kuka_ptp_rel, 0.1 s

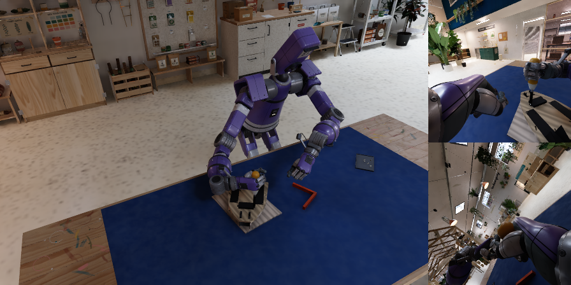R joints 58 47 0 45 136 -93 -4, 508 -378 241, -15 98 10, 99 15 8, 0, tips 36 63 103, 20 35 71, 5 34 70, -9 31 65. L joints 95 -4 -69 65 66 -44 29, 550 -267 189, -19 -50 -84, -77 61 -18, 0, tips 35 -65 102, 21 -42 64, 5 -40 64, -10 -38 58. Torso joints 408. Base. Camera 1391 -1013 1104, -77 34 -54, 44 90 -5

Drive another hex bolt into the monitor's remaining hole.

R: PTP_REL {A1 0.19, A2 -0.10, A3 -0.10, A4 -0.29, A5 -0.10, A6 -0.09, A7 -0.12}
R: SET_ring({ring_x 0.3, ring_y -0.1, ring_z 1.2})
L: PTP_REL {A1 0.01, A2 -0.05, A3 0.01, A4 -0.11, A5 0.05, A6 0.01, A7 -0.08}
